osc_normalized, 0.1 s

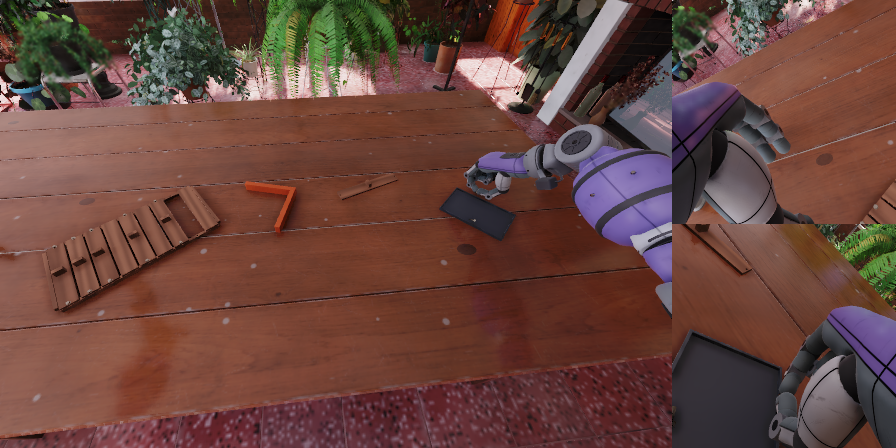R 626 -394 22, 8 4 -100, 86 50 9, 0, tips 18 41 105, 19 54 107, 6 45 63, -10 43 56. L 575 539 247, -2 -5 -100, -96 -27 4, 58, tips 15 -10 124, 21 -83 125, 4 -83 125, -12 -84 122. Base. Head -5 50. Camera 184 -7 471, 64 -6 -77, -9 -100 0

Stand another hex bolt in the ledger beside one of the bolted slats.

[0.000, 0.003, 0.007, 0.000, 0.000, -0.007, 1.00, 0.000, 0.000, 0.000, 0.000, 0.000, 0.000, 0.000, 0.000, 0.000, 0.000, 0.000, 0.000, 0.000, 0.000, 0.000, 0.000, 0.000, 0.000, -0.20, 0.000, 0.000, 0.000, 0.000, 0.000, 0.000, 0.000, 0.000, 0.000, 0.000, 0.000, 0.000, 0.000, 0.000, 0.000, 0.000, 0.000]
